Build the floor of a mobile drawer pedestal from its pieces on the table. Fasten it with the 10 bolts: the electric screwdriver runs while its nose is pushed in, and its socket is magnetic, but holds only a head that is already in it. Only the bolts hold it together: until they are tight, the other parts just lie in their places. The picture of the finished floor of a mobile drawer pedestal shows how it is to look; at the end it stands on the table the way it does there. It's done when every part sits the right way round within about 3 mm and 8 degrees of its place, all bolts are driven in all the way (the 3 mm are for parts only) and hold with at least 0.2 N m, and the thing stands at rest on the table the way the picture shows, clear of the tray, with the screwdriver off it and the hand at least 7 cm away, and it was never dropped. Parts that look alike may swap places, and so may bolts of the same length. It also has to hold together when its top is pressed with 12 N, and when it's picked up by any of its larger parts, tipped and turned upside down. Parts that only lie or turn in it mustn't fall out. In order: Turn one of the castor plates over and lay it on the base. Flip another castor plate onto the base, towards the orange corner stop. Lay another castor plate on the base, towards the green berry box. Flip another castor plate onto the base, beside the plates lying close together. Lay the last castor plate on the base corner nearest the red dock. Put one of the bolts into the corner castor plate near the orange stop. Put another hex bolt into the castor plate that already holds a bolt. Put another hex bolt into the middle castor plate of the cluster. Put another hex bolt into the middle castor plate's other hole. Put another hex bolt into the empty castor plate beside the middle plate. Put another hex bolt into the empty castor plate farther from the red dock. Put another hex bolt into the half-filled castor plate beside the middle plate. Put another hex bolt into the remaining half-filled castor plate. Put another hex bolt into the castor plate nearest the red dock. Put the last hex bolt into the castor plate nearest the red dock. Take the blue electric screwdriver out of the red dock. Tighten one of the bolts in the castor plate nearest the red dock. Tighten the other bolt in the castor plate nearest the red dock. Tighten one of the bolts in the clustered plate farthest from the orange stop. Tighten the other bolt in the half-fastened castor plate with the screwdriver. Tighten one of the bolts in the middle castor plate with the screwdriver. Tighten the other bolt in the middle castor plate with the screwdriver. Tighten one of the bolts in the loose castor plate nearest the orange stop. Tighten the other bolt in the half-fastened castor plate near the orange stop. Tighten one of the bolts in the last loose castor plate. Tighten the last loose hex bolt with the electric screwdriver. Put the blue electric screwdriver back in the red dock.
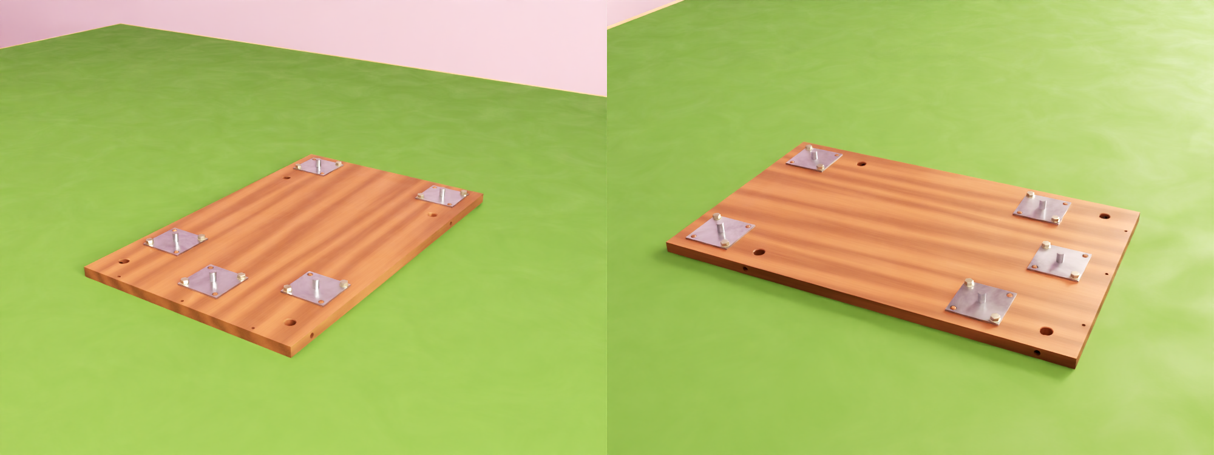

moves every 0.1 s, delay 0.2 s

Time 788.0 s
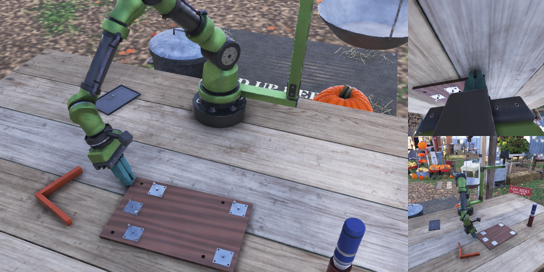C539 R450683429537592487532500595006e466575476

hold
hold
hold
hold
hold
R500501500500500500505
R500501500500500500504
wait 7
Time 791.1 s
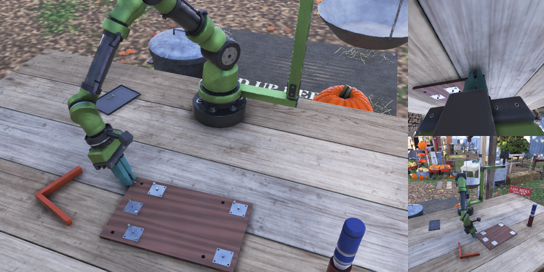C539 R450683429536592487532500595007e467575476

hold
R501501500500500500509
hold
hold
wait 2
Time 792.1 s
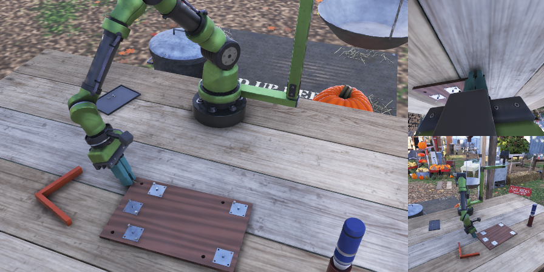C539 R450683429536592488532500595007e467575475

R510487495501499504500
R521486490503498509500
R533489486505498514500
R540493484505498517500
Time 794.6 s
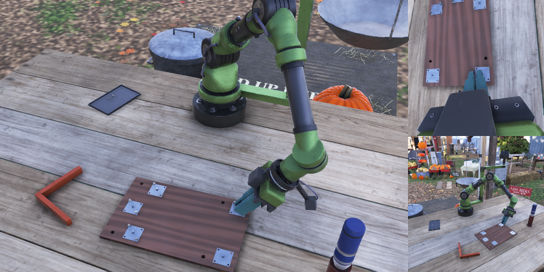C539 R519678401444582510518500598007e536581453

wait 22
R500500500500500501500
R500501500
R499502499500500501500
R499501499500501502500
R499500500501501502500
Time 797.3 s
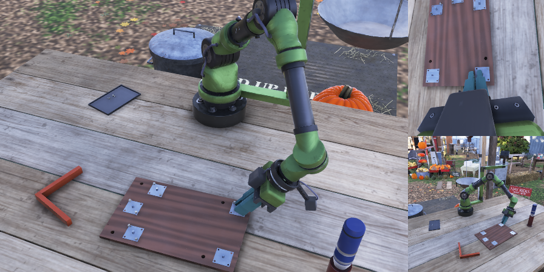C539 R519678401443581510518500598007e536581453

R500501500501501503500
R500501500501501503500
R501501499500501503500
R500500499500501503500
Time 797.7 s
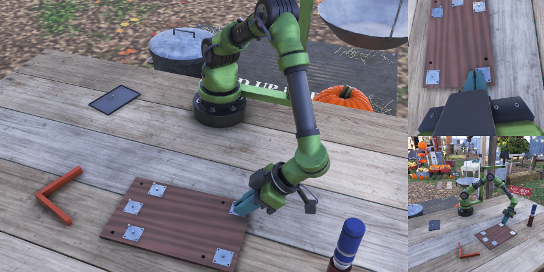C539 R518679401440579512520500598007e537582452

R500500500501501503500
R499500501501501503500
R499500501501501503500
R500500500501501503500
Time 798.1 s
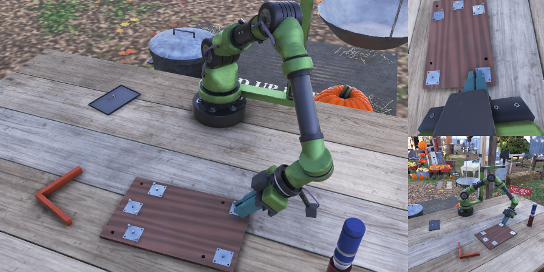C539 R518678400437576514521500598007e539585451

R500501500500501503500
R501501500500501503500
R501501500501501503500
R501501500501502504500
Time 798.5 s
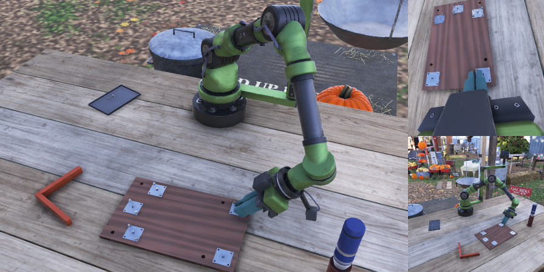C539 R518679401434573515522500597007e541586450

R501501500501502505500
R501500500502502506500
R501500500502502506500
R501500500501503506500
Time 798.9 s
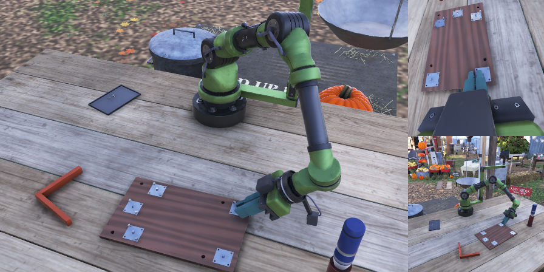C539 R519679401430569518525500597007e543590449

R501501500501503504500
R501501500501504502500
R501501500501504501500
R500501500500504501500
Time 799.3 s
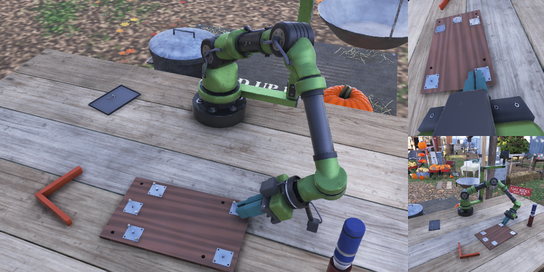C539 R519679401426563522529500596007e546595448

R500502500500503500500
R500501500500503499506
hold
R500501500500501500500
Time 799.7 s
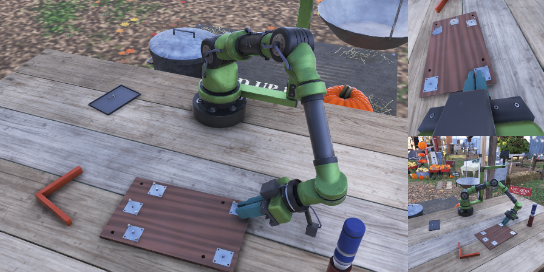C539 R519679401427562527534500594007e546597446

hold
hold
hold
hold
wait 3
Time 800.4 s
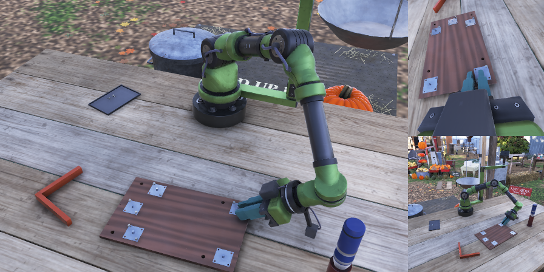C539 R519680401427563528536500593013e546598446

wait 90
R500497500
R499492501
R495488506499504500503
R487487517499512499500
R478490529499520498500
R473495537498526497500
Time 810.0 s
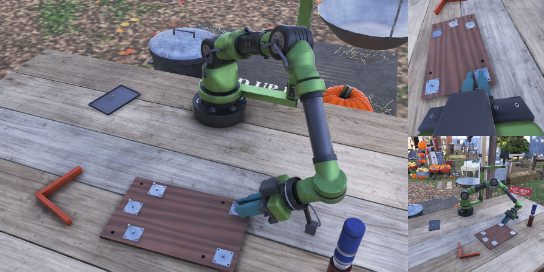C539 R518677402428563529537500593013e545595447

R471499540497528498495
R470500540497529498500
R470500540497529498500
R469501540497529499505e469482504
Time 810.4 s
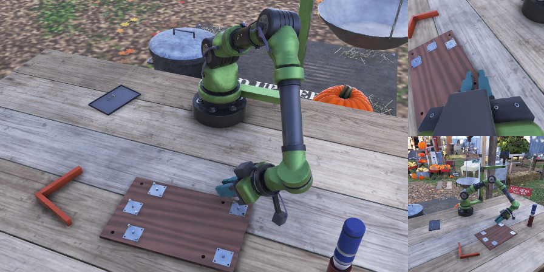C539 R507674416443566549566501575016e537587448

R470502540496529499500
R472502540496529499500
R473500540496529500500
R473499539497528501500
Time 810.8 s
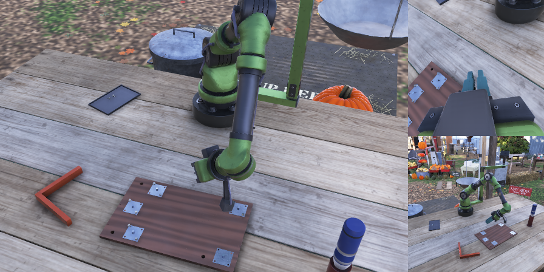C539 R494675433470570564592502540011e524579450

R473498539497528501500
R473498538497528501500
R473499537497528501500
R472499536497528502500
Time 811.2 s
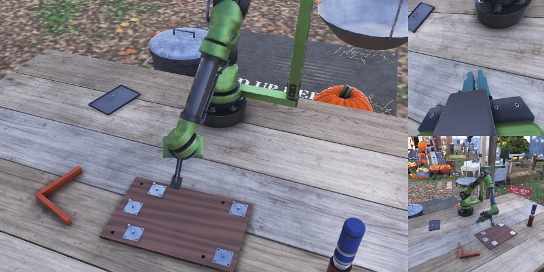C539 R483675450498574567600504499011e513574454

R471499536497528503500
R470499537497528503500
R470500538498528503500
R470500538498528503500
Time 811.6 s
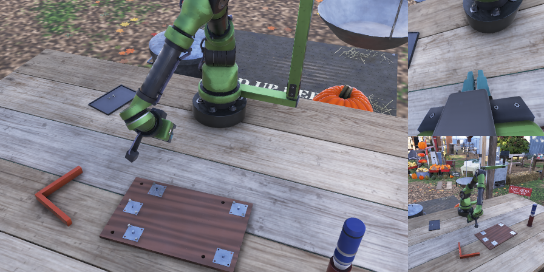C539 R471674466523577559590505457011e502571458

R470500537498528503500
R469501537499528504500
R469502537500528504500
R470501536500529504500
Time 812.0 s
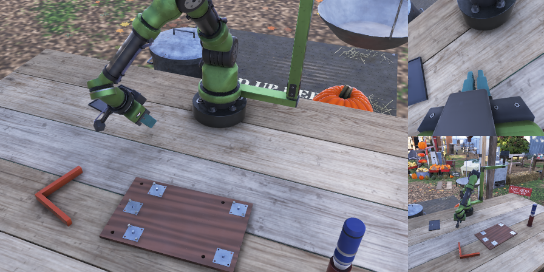C539 R458674482542580542565507424011e488572461

R471500537500529504500e463509519
R470499538500529504500
R469498539501528504500
R468499538502528504500
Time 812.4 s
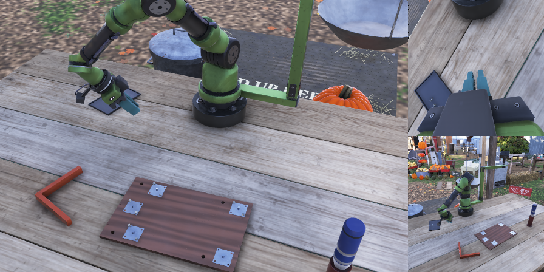C539 R445675498551583522526509404011e472576467

R468500536502529504500
R468500535502528504500
R472502531502524504500
R479508522502518503500
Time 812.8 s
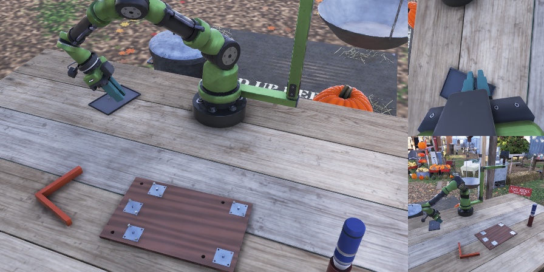C539 R432674514552586501484511402011e457583477

R487513512501511501500
R494513504
R498509501
R499504500500500501500
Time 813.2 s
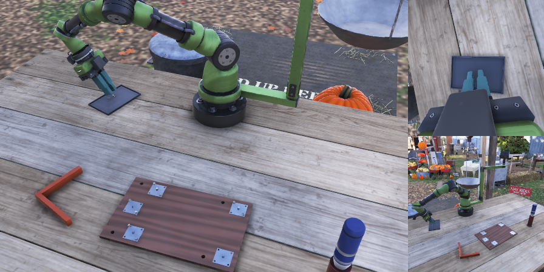C539 R422677524547587489457512411011e448590486

hold
hold
hold
hold
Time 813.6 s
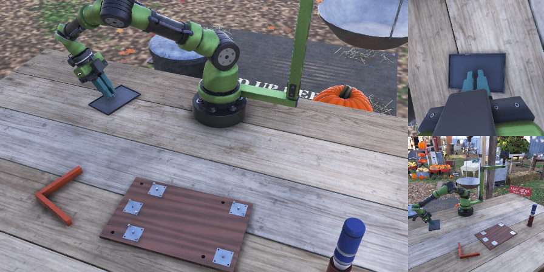C539 R422679524547588488456512411011e447592486

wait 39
R501501499
R501504499500501500500
R501506499
R501507500500501500500
R500506500
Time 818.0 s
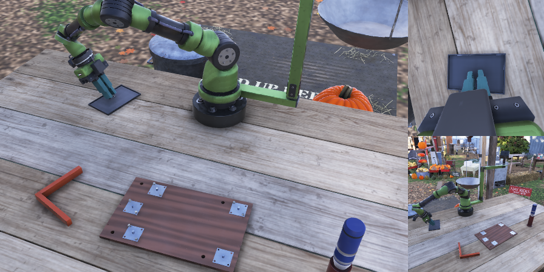C539 R422680524547588488455512411011e447592486

R500505500
hold
hold
R499503499500500500497
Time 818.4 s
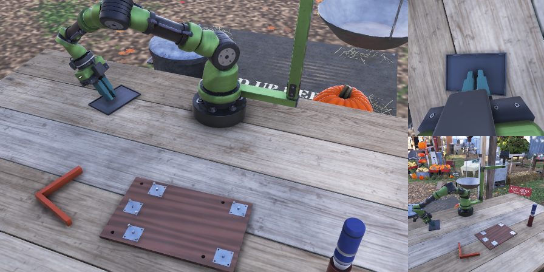C539 R422682524547588488455512412011e446593486

hold
hold
hold
hold
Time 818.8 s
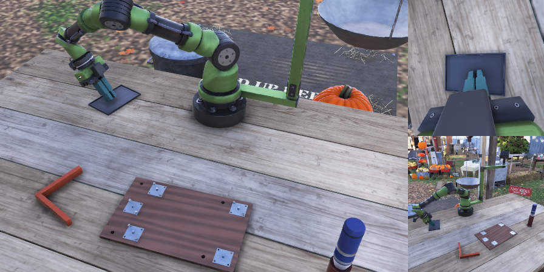C539 R422682523547587488455512412007e446593486

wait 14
R500501501
R501496501
R502488499501498500500
R503479491501492500500
R505477481500483500500
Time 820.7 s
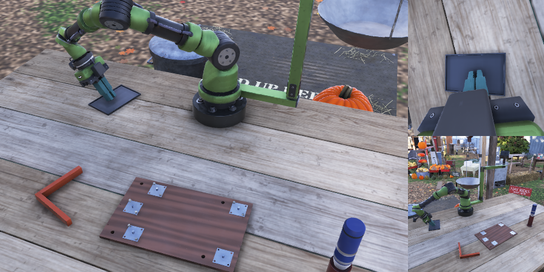C539 R422682524547587488455512412007e446593486

R507484469500474500500e525479478
R509494461500468500500
R509500456500465500500
R509502456500465500500
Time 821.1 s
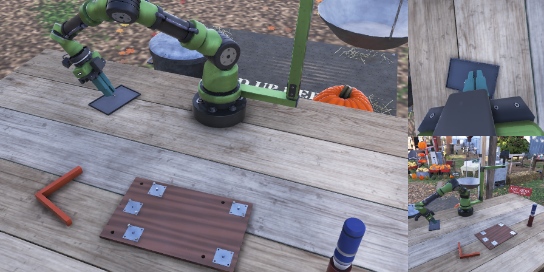C539 R424674516548588499476512404007e454585479

R509502457500465500500
R509502458500465499500
R508501459500465499500
R506501459500466500500
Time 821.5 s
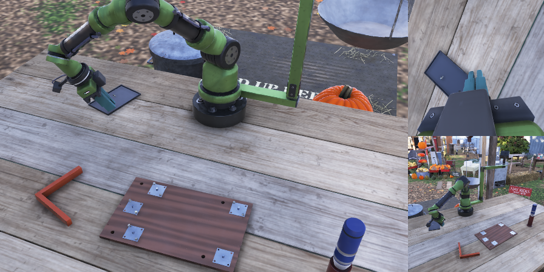C539 R428674498542588523527512405007e467580467

R506500457500466500500
R506499456500465500500
R506498455499465500500
R506499455499466500500
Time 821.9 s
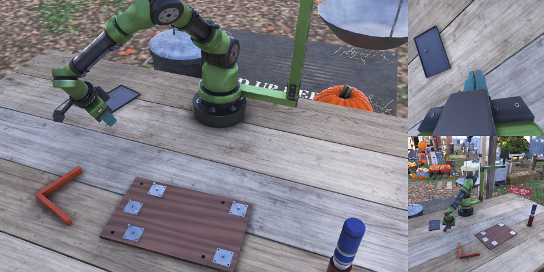C539 R431674480525587541571512430007e479578459

R505500455500466500500e521497494
R504500454500465500500
R504500454500465500500
R505500454500465500500
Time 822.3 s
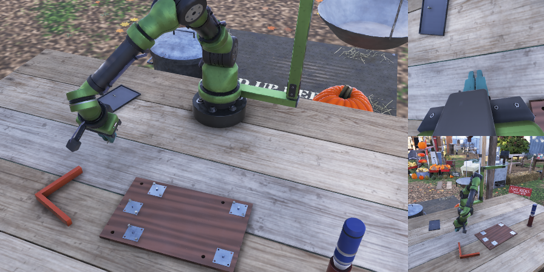C539 R433674460502588548596512474007e490576455

R505500454500465500500
R505500453500465500500
R505500452499466500500
R505500451499466500500
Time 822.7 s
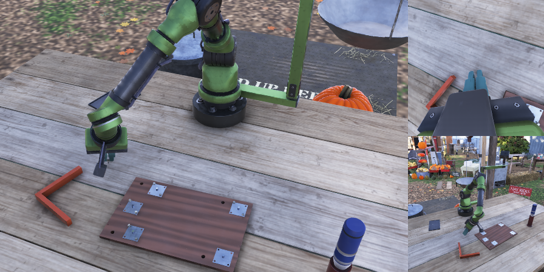C539 R435674441477588543596512526007e498576453

R505497451500465500500
R505496451500465500500
R506498452500466500500
R506502457499470500500
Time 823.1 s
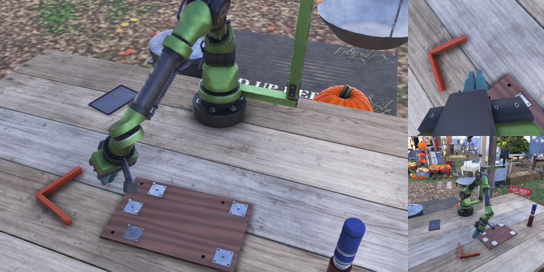C539 R438673420459588526571512570007e502576452

R505508468499478500500
R504513480500486500500
R503514490
R501510497
